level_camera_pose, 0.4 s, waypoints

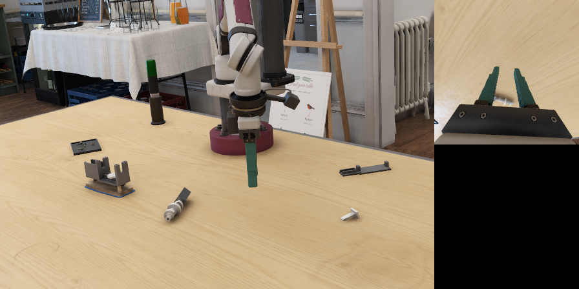R 31 426 1127, -1 99 14, -8 14 -99, 33. Camera 505, -3 30 95, 100 9 0
R508606532499599514492514401033

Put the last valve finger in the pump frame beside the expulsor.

R541610519467594500519507402033
